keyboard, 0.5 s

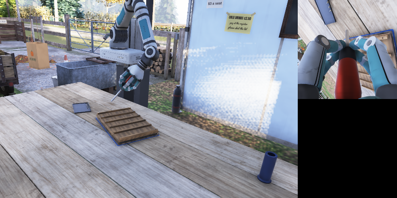R -126 373 1206, -61 78 -9, 52 31 -80, 20, tips 0 -19 145, 18 -5 146, 10 15 145, -11 14 145, -17 -6 146. Base. Camera 1293, 2 34 94, 100 -5 0

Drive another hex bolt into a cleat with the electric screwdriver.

> a36 f24 w36 i22 q30 j21 x15 index 0 -1 -1 little 0 1 0
